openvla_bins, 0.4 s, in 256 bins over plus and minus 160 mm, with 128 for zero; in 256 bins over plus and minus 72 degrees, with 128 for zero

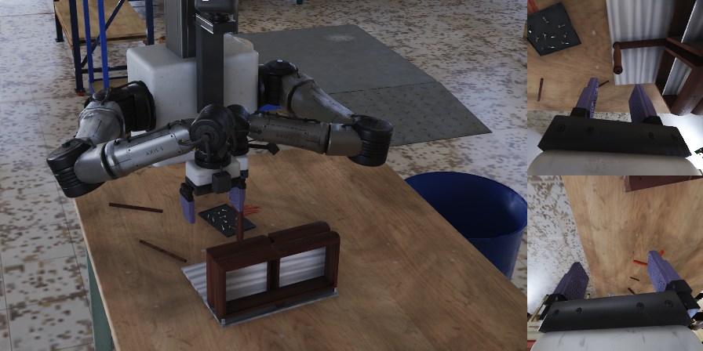R -99 64 1618, -2 89 46, 88 -21 43, 94. L -72 30 2017, -2 88 47, 19 46 -87, 50. Base. Camera 1174, 2 -89 -46

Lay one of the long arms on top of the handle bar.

128 128 128 128 128 128 255 128 128 128 128 128 128 136 118 64 149
